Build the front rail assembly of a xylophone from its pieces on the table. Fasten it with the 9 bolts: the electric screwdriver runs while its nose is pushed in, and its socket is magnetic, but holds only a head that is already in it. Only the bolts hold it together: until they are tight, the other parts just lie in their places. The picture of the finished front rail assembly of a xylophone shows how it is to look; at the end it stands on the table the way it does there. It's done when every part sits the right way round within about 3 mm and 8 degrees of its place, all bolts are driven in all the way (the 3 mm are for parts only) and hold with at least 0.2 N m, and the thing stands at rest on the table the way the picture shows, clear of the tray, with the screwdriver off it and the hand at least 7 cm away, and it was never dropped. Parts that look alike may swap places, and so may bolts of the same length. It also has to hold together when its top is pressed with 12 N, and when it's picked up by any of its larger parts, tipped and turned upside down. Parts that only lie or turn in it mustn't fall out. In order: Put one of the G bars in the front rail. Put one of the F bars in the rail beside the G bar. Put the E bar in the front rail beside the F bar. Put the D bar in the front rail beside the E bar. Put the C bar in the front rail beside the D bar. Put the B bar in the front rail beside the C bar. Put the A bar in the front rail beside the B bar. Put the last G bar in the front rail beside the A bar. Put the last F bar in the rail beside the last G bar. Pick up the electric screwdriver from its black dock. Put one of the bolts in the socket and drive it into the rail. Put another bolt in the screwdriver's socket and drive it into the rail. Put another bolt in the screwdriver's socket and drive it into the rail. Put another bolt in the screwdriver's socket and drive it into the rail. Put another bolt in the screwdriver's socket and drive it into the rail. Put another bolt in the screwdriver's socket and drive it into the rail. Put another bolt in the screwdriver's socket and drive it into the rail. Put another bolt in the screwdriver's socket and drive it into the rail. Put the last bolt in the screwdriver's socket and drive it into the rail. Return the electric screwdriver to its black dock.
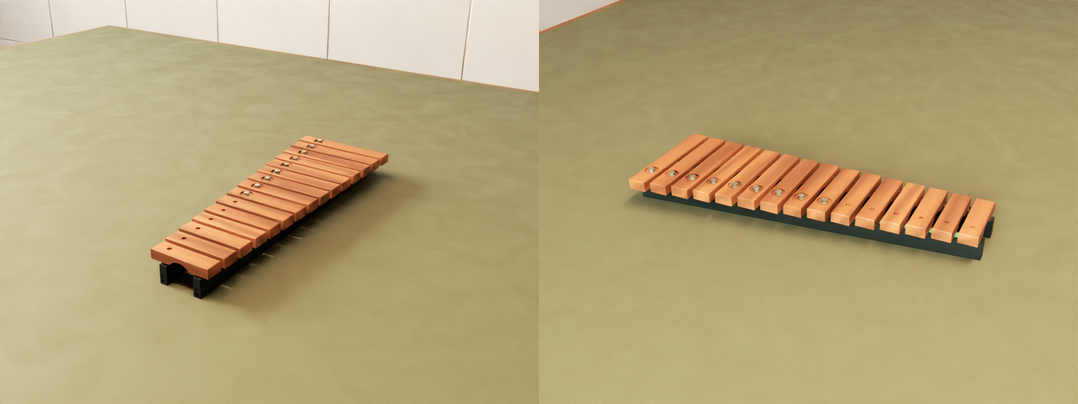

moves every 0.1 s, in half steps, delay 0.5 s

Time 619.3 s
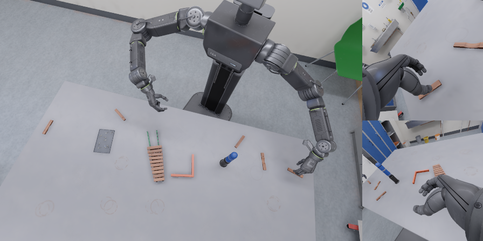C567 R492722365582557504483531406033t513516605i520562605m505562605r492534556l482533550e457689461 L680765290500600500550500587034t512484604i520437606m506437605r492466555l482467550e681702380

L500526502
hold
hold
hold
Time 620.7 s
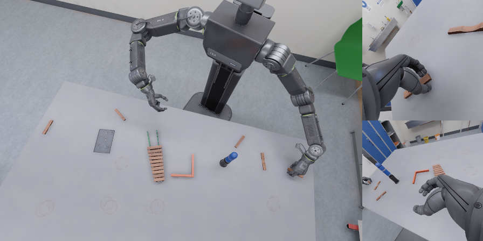C567 R491722365582557504483531406033t513516605i520562605m505562605r492534556l482533550e457689461 L680780290500600499550501587027t512481604i520440606m506443605r492466555l482467550e674709375

Lt500501500i500505500
L500500502t501495499i499502500m500503499
Lt501489497i499503498m499506498r500500498l501500499
Lt502483495i498505497m499508497l501500498
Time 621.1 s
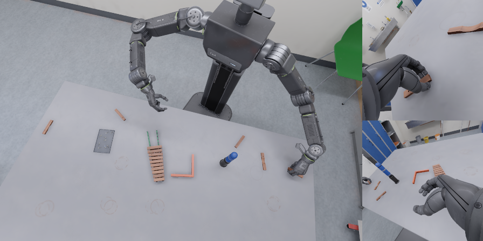C567 R491722365582557504483531406033t513516605i520562605m505562605r492534556l482533550e457689461 L680780290500600500550500587017t512477604i520446605m506448605r492466555l482467550e674709375

Li499506497r500500497
Li499507498l501500498
Lr500500498l500500498
Lr500500498
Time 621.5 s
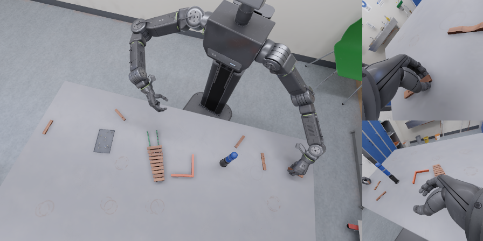C567 R491722365582557504483531406033t513516605i520562605m505562605r492534556l482533550e457689461 L680780290500600500550500587014t512477605i520451606m506449606r492466555l482467550e674709375

Lr500500498l500500498
Lt501485496r500500498
Lr500500498l500499498
Lr500500498
